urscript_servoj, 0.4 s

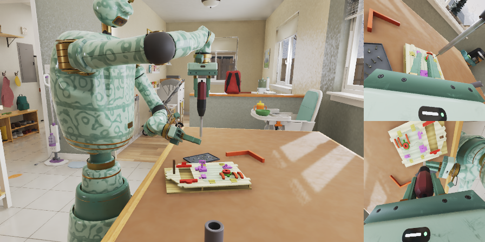R joints 99 19 -80 93 137 -125 18, 472 -50 324, 0 1 -100, -98 -18 0, 34. L joints 36 15 -84 104 -18 -91 -43, 458 -22 121, 96 -15 -24, -4 -91 41, 16. Torso joints 338. Base. Camera 536 -992 410, -15 97 -20, 99 15 0
servoj([1.7335, 0.3317, -1.3889, 1.6207, 2.3927, -2.1870, 0.3156]) # right
rq_move(176) # right
servoj([0.6243, 0.2636, -1.4665, 1.8080, -0.3162, -1.5822, -0.7531]) # left
rq_move(218) # left
set_torso([0.338])
set_base([0.000, 0.000, 0.0000])

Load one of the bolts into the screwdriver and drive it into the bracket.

servoj([1.6893, 0.4650, -1.4166, 1.9583, 2.3556, -2.1181, 0.4016]) # right
rq_move(198) # right
servoj([0.4659, 0.2702, -1.1374, 1.9423, -0.0235, -1.5348, -0.4712]) # left
